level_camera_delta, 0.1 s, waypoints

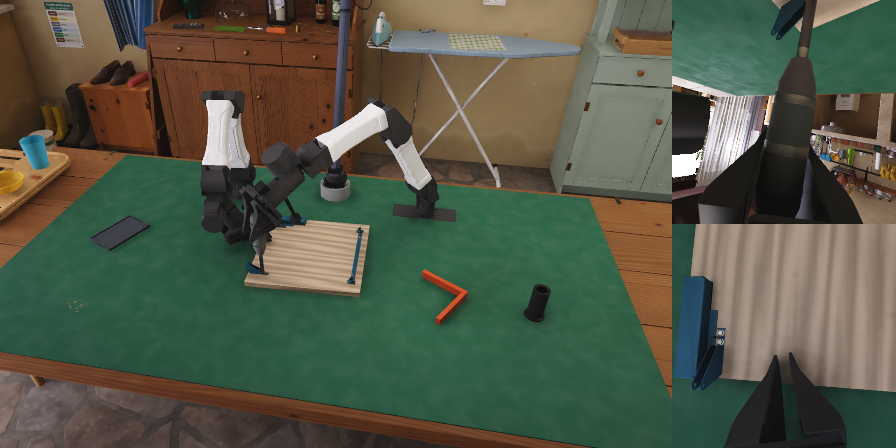R -195 888 1183, 50 87 5, 9 1 -100, 12. L -214 763 1026, -71 51 -49, 56 0 -83, 35. Camera 916, 0 58 82, 100 0 0

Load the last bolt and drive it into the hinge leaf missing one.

R500500500500500499501 L499499501499501501490
